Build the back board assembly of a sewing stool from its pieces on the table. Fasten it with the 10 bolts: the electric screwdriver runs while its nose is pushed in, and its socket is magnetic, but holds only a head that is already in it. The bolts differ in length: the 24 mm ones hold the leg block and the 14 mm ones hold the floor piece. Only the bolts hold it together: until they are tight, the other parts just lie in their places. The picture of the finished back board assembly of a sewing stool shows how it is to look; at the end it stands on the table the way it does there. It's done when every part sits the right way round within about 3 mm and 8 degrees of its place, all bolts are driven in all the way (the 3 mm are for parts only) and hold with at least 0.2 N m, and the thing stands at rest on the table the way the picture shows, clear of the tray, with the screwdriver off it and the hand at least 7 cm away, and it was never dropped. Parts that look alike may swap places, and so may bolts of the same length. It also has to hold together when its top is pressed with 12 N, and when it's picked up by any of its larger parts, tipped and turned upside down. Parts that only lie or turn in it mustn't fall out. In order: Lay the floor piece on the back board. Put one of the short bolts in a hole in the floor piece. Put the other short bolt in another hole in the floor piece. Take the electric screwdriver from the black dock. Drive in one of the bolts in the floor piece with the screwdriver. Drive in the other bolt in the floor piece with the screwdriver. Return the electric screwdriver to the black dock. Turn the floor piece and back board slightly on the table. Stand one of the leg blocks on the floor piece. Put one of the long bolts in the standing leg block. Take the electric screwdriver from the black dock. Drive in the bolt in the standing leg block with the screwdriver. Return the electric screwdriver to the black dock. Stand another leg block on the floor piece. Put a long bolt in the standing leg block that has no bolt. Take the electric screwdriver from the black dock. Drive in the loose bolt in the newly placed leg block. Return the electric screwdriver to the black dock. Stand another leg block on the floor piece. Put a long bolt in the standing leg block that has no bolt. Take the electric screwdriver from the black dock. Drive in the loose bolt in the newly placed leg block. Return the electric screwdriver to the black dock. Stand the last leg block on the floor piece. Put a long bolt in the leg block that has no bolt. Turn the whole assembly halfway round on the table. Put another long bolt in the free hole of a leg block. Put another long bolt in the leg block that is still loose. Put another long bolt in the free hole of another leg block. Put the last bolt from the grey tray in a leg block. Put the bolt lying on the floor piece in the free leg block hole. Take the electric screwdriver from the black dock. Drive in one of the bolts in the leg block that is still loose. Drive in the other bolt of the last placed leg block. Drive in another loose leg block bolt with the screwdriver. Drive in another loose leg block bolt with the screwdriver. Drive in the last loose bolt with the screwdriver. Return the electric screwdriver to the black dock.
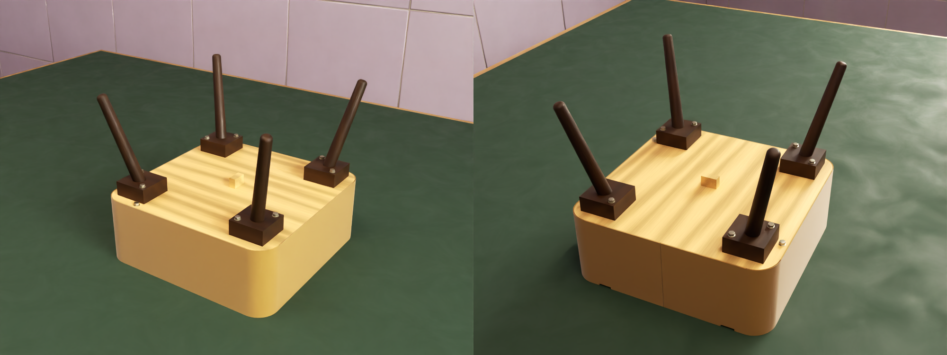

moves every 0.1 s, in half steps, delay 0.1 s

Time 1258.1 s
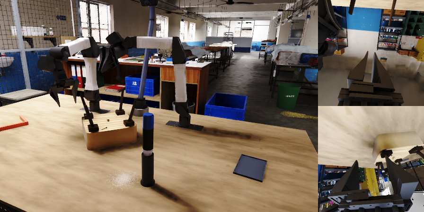C517 R390579509541578453578496562074 L432538505451529418584490446016

L530510430522518473500
L531520438523518475500
L524542443524516477500
L514558444524514479500
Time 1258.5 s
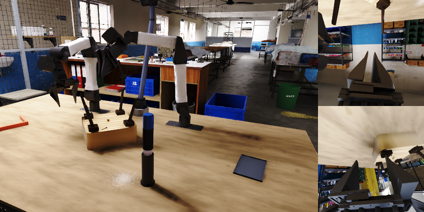C517 R390579509541578453578496562074 L437544491450552431574483434016

L507578447523512481500
L505598449523510481500
L508614451524508483500
L508620451524508485500
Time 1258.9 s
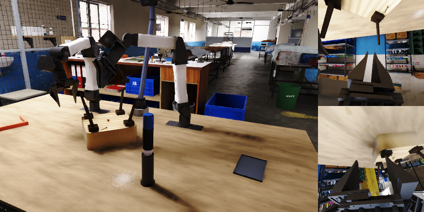C517 R390579509541578453578496562074 L438556481451566443567487427016

L513618453525508487500
L516608456525508491500
L522600460525508493500
L524594466524506496500
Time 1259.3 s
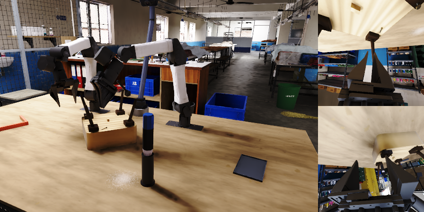C517 R390579509541578453578496562074 L440573474453575454564493423016

L522578477518504496500
L514562486512504498500
L508542493
L504530499
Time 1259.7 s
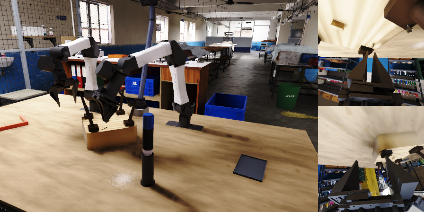C517 R390579509541578453578496562074 L443587469452581465562502421016

hold
hold
hold
hold
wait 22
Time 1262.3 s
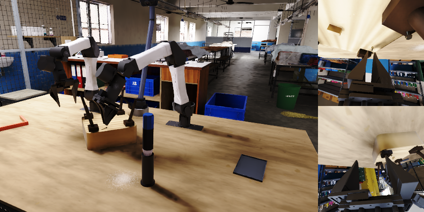C517 R390579509541578453578496562074 L444588469452581465562502421016

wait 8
L502514499501502497496
L502512499
L503510501502504499500
L504510501501506502500
L506512500
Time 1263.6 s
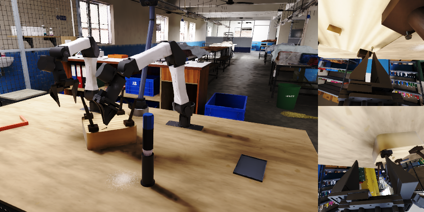C517 R390579509541578453578496562074 L444588469452581465561502421012

L506516500502504499500
L504516499502504499500
L501516497
L502520499501502497500
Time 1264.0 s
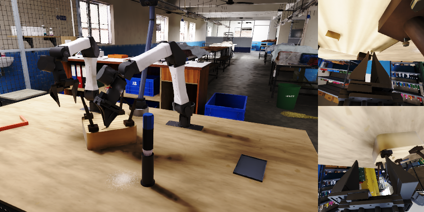C517 R390579509541578453578496562074 L444590469452581467559503419012

L505522502
L508524504502502495500
hold
hold
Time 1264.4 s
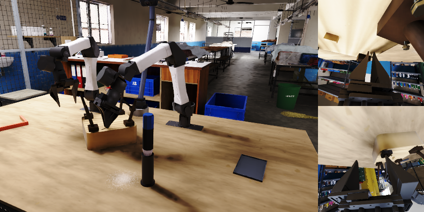C517 R390579509541578453578496562074 L444591469451581467559502419012

hold
hold
hold
hold
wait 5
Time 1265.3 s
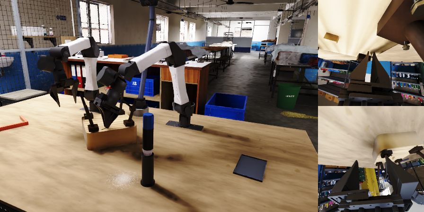C517 R390579509541578453578496562074 L444591469451581467559502419012

hold
hold
hold
hold
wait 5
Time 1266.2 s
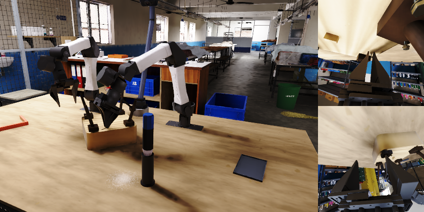C517 R390579509541578453578496562074 L444591469451581467559502419012

hold
L508520504502500495488
hold
hold
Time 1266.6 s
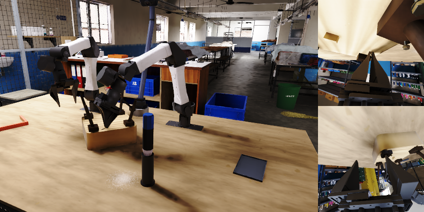C517 R390579509541578453578496562074 L444591469451581467559502419006

hold
hold
hold
hold
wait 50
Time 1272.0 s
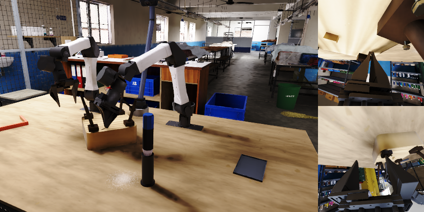C517 R390579509542578453578496562074 L444591469451581467559502419005

hold
hold
hold
hold
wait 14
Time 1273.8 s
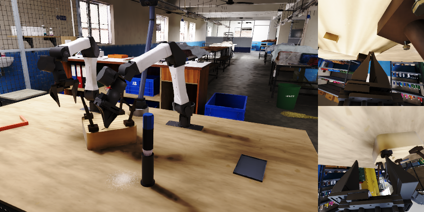C517 R390579509542578453578496562074 L444591469451581467559502419005

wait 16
R502502499 L508518504
R505488502498500501500 L505502502501502497500
R510470509497502503500 L504482501500500500500
R516444520496504506500 L503464501503500501500
R523422528492504507500 L501450497503496503500
R530412532488506508500 L497450492509492507500
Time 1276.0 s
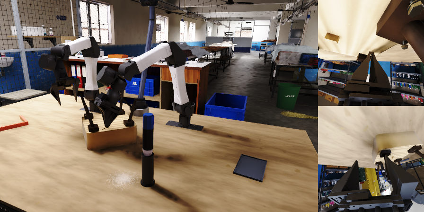C517 R391576511540579453579496561074 L445591469452582468559503419005

R535414532486510509500 L500462489516486509500
R544430512484512510500 L508472487523480511500
R554448485482516509500 L508480487529478511500
R566462458478518504500 L511486488533476510500
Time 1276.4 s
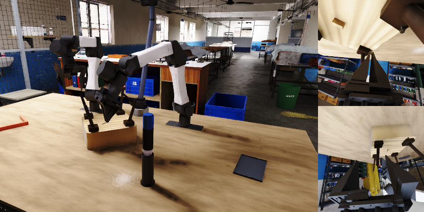C517 R398562516534577445582505557074 L445584468451582471564512424005

R574464444472518499500 L512486487534474511500
R584464443469518492500 L515484488536474511500
R592464448469518485500 L513482489536474513500
R589474452472516480500 L512478487536472513500
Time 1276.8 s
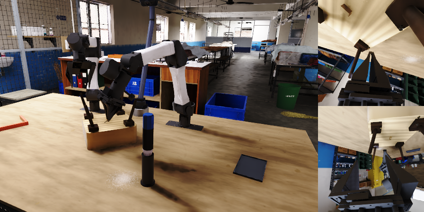C517 R412555506527567431588513546074 L448581466449584481573531439005

R582486450478512480500 L514476486536472513500
R567510438483510481500 L514472485534472513500
R557534422486508484500 L514470485534472513500
R547558416491506486500 L514470485536474513500
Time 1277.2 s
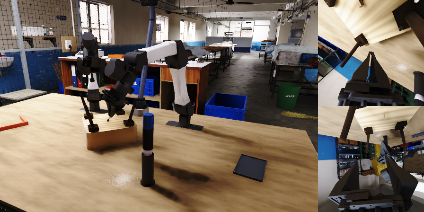C517 R426551496528551419593508537074 L451577464445583490579548461005

R538570416492506488500 L514468485536474513500
R533574425492506488500 L514466485536472513500
R529572437492504488500 L514464485536472513500
R522560454495504491500 L515464482534474513500
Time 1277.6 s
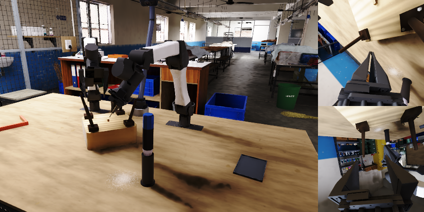C517 R434561481529543414594503533074 L454571461440580497579559486005

R515546469498502494500 L514466480534474513500
R509532484 L516464479534474513500
L518460479534474513500
R502518499 L520458478535474515500
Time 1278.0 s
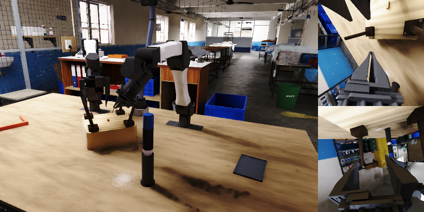C517 R437568474529538412595500532074 L457564458433574504574566515005

L520458478535474515500
L514466480536476513500
L502476482538476512500
L482500491541478507500
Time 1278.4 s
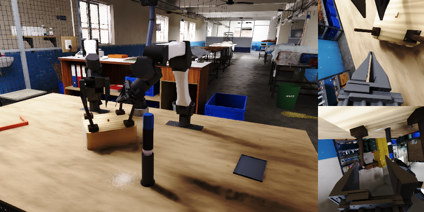C517 R437568474529538412595500532074 L461558455427568507565566538005

L465522502541482502500
L455540510542482500500
L445550519544482497500
L443554524545484495500
